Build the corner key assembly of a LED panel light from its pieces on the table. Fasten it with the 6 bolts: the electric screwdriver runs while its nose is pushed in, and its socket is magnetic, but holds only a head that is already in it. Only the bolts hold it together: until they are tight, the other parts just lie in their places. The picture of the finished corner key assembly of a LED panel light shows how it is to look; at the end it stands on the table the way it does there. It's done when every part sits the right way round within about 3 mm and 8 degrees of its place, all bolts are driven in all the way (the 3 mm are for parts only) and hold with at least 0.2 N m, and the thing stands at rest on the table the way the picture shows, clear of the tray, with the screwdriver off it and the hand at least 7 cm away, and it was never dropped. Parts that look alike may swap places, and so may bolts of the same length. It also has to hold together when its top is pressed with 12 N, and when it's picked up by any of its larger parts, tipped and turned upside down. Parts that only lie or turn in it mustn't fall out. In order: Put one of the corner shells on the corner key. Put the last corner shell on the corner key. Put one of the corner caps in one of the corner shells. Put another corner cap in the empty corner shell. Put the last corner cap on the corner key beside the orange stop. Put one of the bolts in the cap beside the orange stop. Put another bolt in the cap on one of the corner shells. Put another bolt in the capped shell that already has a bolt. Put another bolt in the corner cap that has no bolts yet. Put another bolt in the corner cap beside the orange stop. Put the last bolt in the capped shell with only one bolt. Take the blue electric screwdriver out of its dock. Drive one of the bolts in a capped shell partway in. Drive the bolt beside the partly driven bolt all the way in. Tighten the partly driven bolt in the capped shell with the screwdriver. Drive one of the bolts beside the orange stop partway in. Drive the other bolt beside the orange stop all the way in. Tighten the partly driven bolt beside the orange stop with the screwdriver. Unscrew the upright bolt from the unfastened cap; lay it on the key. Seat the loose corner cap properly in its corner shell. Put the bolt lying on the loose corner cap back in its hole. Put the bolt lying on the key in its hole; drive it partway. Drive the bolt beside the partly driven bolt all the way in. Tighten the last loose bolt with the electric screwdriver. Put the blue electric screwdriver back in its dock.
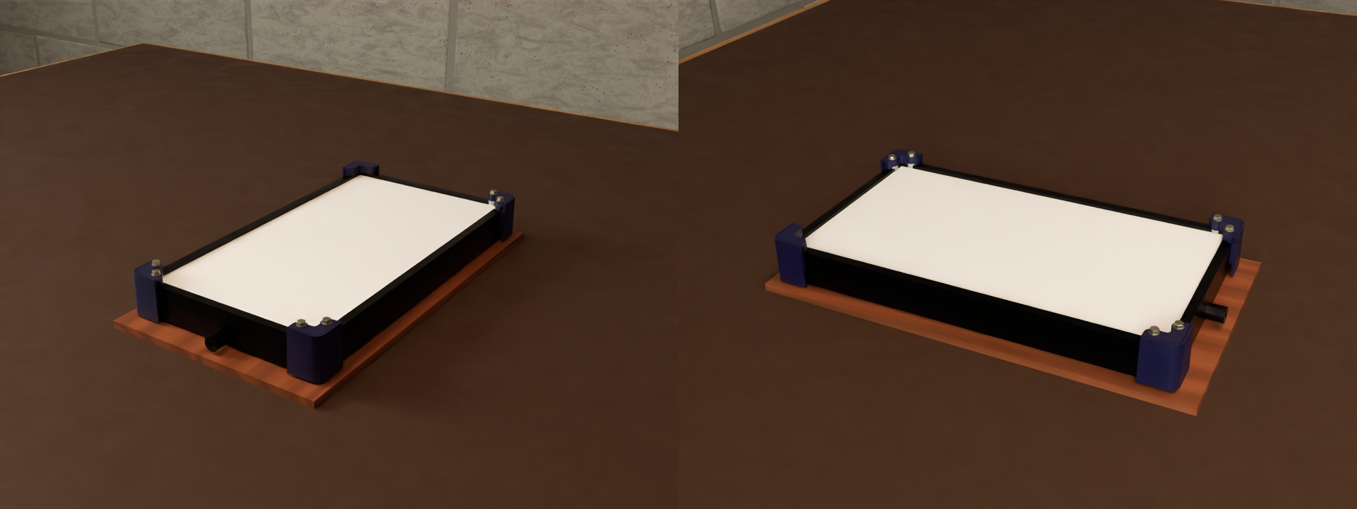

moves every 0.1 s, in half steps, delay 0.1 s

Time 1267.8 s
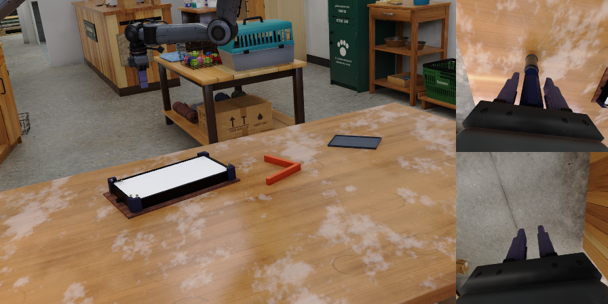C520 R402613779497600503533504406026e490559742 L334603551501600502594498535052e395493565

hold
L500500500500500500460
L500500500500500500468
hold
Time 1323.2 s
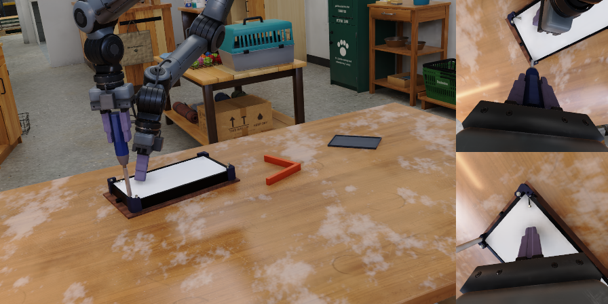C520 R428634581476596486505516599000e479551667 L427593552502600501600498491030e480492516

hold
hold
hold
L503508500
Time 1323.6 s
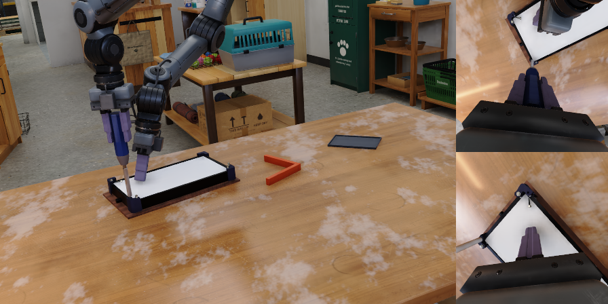C520 R428634581476596486505516599000e479551667 L427593552502600501600498491030e480492516

hold
hold
hold
hold
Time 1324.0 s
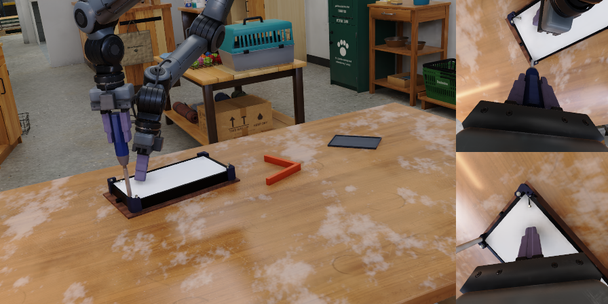C520 R428634581476596486505516599000e479551667 L427593552501600501600499491030e480492516

hold
hold
hold
hold
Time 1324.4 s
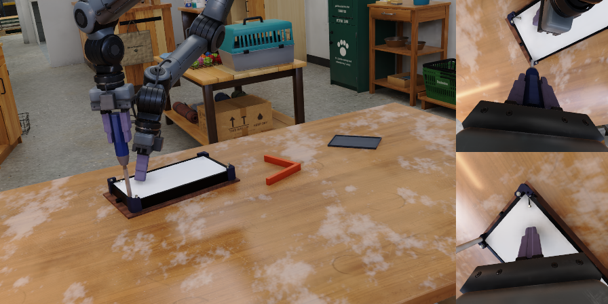C520 R428634581476596486505516599000e479551667 L427594552501600501600499491030e480492516

hold
hold
hold
L501508499
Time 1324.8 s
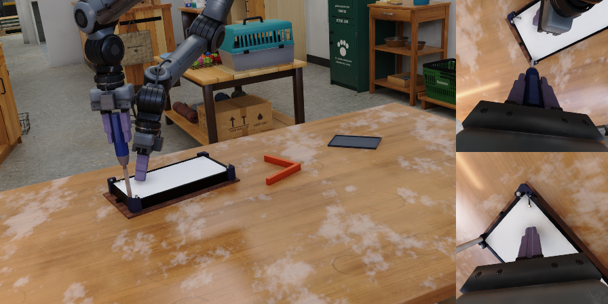C520 R428634581476596486505516599000e479551667 L427594552501600501600499491030e480492516

hold
hold
hold
hold
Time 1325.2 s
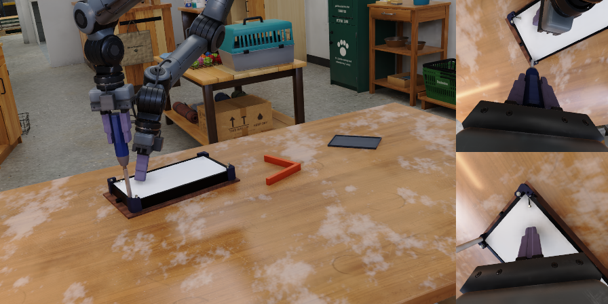C520 R428634581476596486505516599000e479551667 L427594552502600501600498491030e480492516

hold
hold
hold
hold
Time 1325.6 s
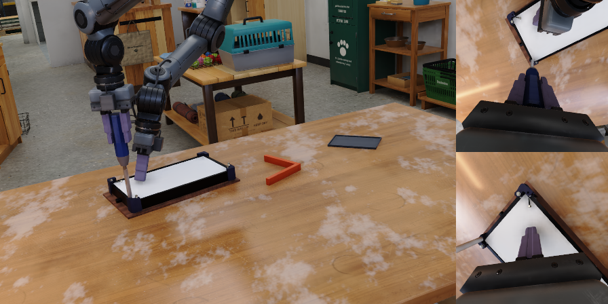C520 R428634581476596486505516599000e479551667 L427594552502600501600498491030e480492516

hold
hold
hold
hold
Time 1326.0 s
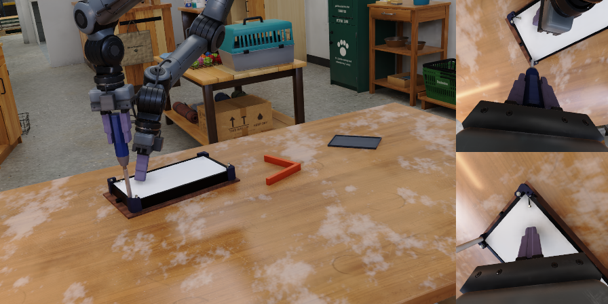C520 R428633581476596486505516599000e479551667 L427594552502600501600499491030e480492516

hold
hold
hold
hold
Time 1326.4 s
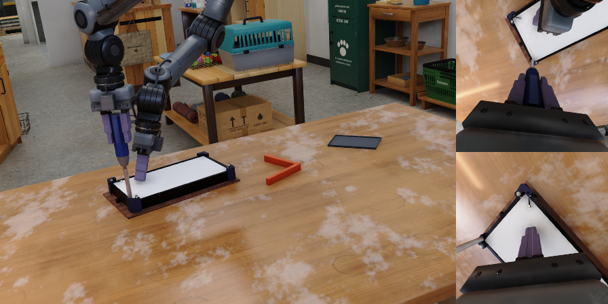C520 R428633581476596486505516599000e479551667 L427594552502600501600499491030e480492516

L501506499
hold
L501506501500502500500
hold
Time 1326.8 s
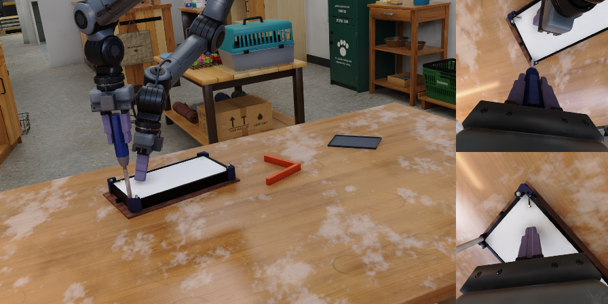C520 R428633581476596486505516599000e479551667 L427594552502600501600499492030e480493516

hold
L501506499
hold
L503508500
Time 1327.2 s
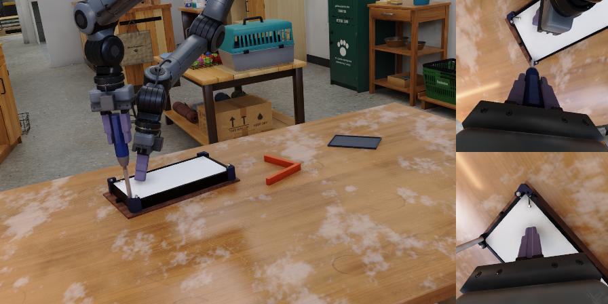C520 R428634581476596486505516599000e479551667 L427594552502600501600498491030e480493516

hold
hold
hold
hold
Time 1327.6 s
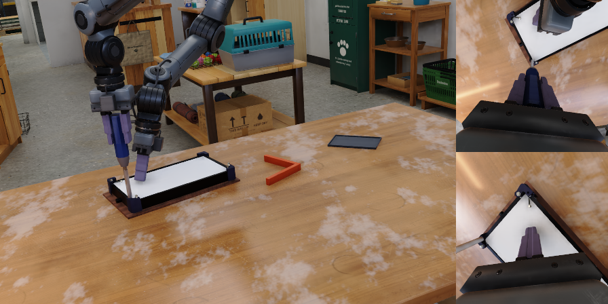C520 R428634581476596486505516599000e479551667 L427594552502600501600499491030e480493516

hold
hold
hold
hold
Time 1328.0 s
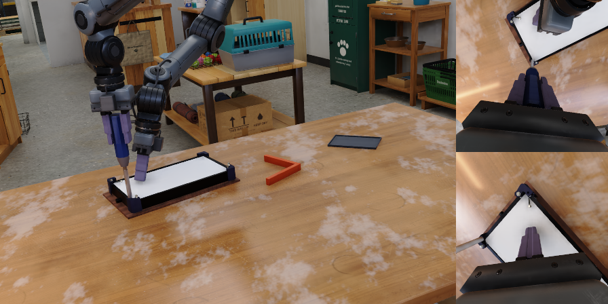C520 R428634581476596486505516599000e479551667 L427594552502600501600499491030e480493516

hold
hold
Le506522497
hold
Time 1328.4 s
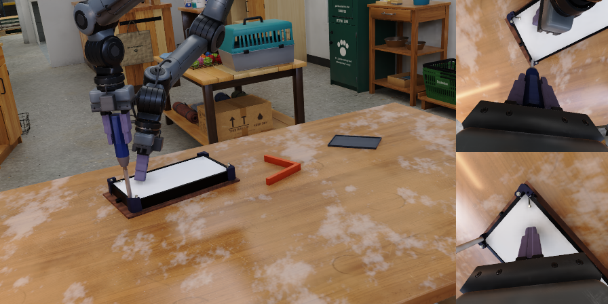C520 R428634581476596486505516599000e479551667 L427594552502600501600499491030e480493516

hold
hold
hold
hold
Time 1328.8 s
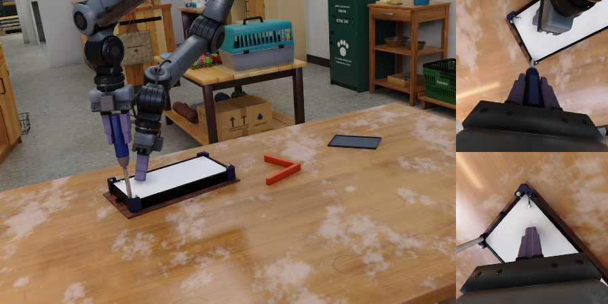C520 R428633581476596486505516599000e479552668 L427594552502600501600498491030e481495515

hold
hold
hold
hold
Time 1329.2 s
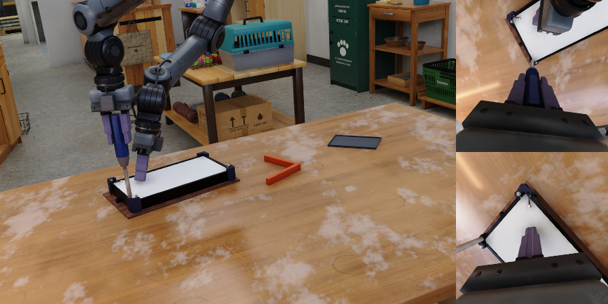C520 R428633581476596486505516599000e479552668 L427594552502600501600498491030e481495515

hold
hold
hold
hold
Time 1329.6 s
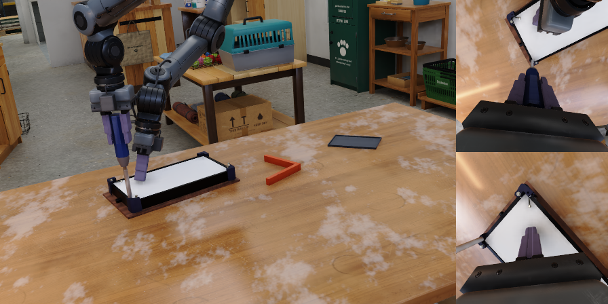C520 R428633581476596486505516599000e479552668 L427594552502600501600498491030e481495515

hold
hold
hold
hold
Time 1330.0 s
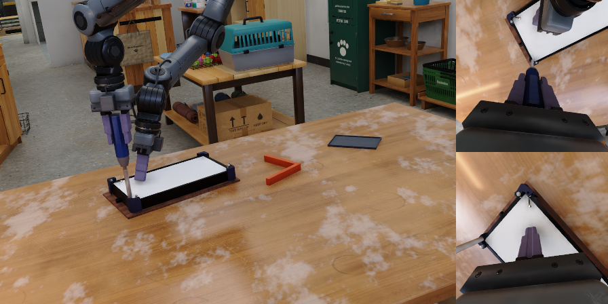C520 R428633581476596486505516599000e479552668 L427594552502600501600498491030e481495515

hold
hold
hold
hold
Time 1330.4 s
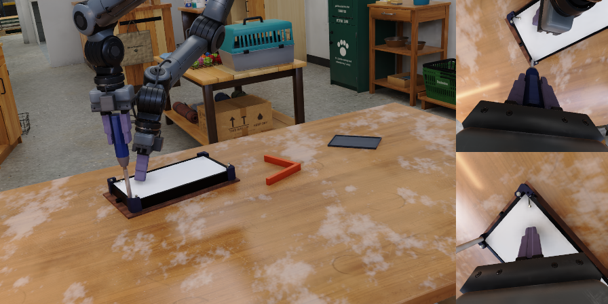C520 R428633581476596486505516599000e479552668 L427594552502600501600498491030e481495515

hold
hold
hold
hold
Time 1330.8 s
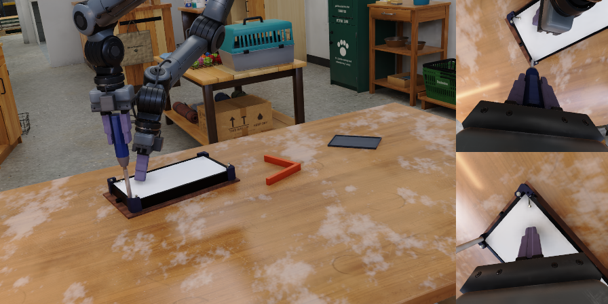C520 R428633581476596486505516599000e479552668 L427594552502600501600498491030e481495515

hold
hold
hold
hold
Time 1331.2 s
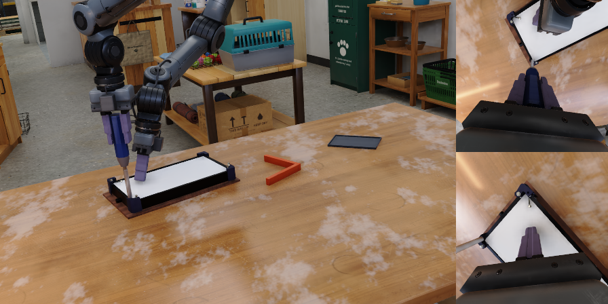C520 R428633581476596486505516599000e479552668 L427594552502600501600499491030e481495515

hold
hold
L503504500
L503496500
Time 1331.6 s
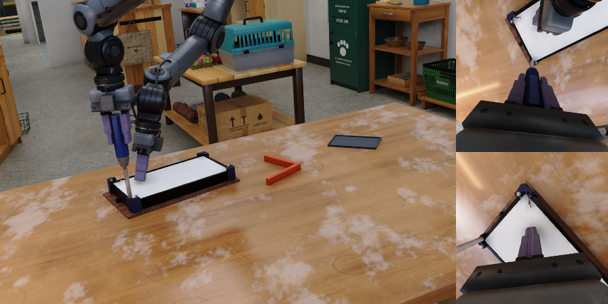C520 R428633581476596486505516599000e479552668 L427594552502600501600499491030e481495515

L501488499
L503484500
L503476500
L508484497
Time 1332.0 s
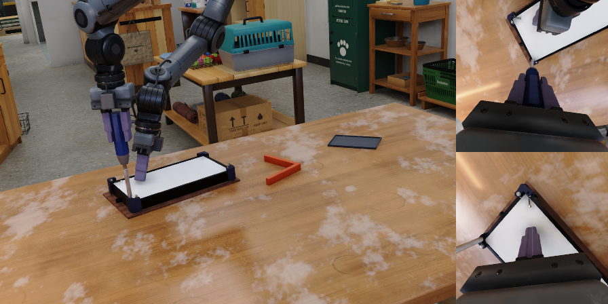C520 R428633581476596486505516599000e479552668 L428592552501600501600499491030e481493514

L515492495
L517498497
L511500497
L507502498
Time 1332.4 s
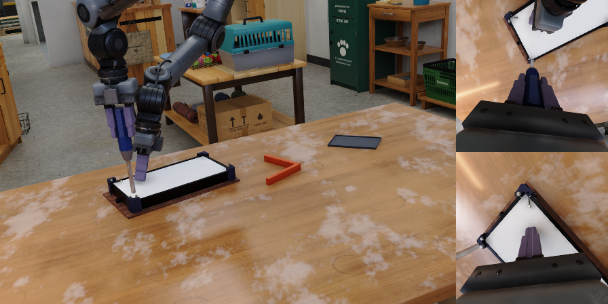C520 R428633581476596486505516599000e479552668 L431590551502600501600499491030e483493512

hold
hold
L500498500
hold
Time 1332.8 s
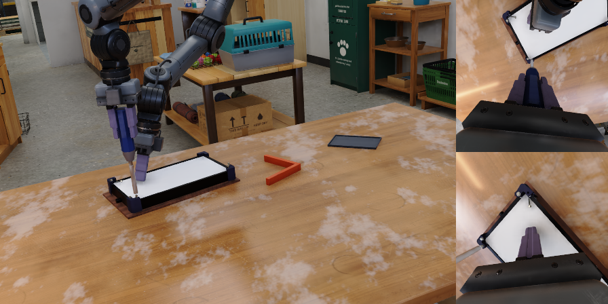C520 R428633581476596486505516599000e479552668 L431591551502600501600499491030e483493511

hold
hold
hold
hold
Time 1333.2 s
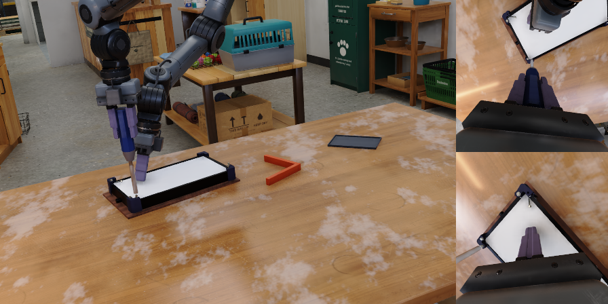C520 R428633581476596486505516599000e479552668 L431591551502600501600499491030e483493511

hold
hold
hold
hold
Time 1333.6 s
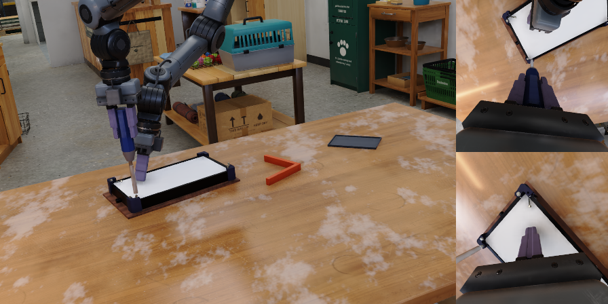C520 R428633581476596486505516599000e479552668 L431591551502600501600499491030e483493511

hold
hold
hold
hold
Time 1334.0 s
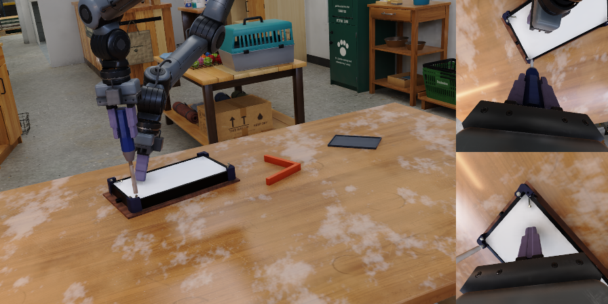C520 R428633581476596486505516599000e479552668 L431591551502600501600499491030e483493511

hold
hold
hold
hold
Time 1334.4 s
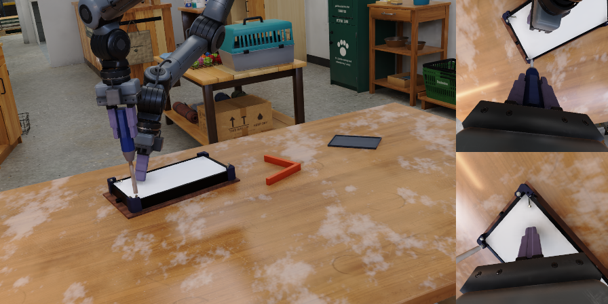C520 R428633581476596486505516599000e479552668 L431591551502600501600499491030e483493511

hold
hold
hold
hold
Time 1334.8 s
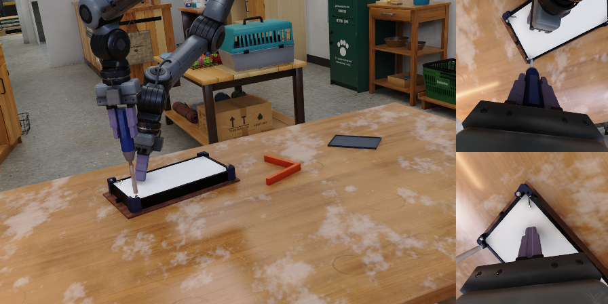C520 R428633581476596486505516599000e479552668 L431591551502600501600499491030e483493511

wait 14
L500500500
L501502499
L501504499
L499504499
hold
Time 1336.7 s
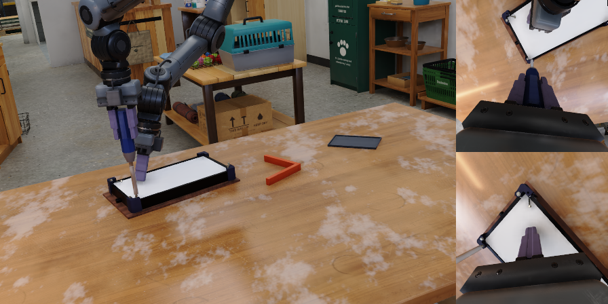C520 R428633581476596486505516599000e479552668 L432592551502600501600499491030e483494511

hold
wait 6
L500502500
L500506500
L500506500
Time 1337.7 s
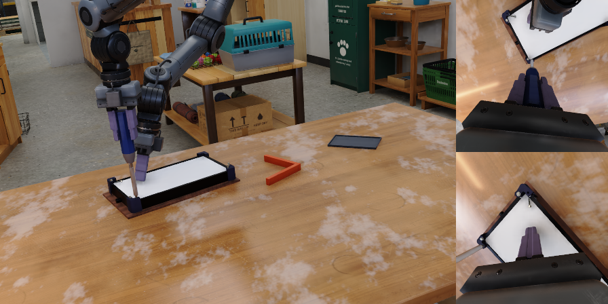C520 R428633581476596486505516599000e479552668 L431592551502600501600499491030e483494512

L500504500
hold
L501506501
L501508501
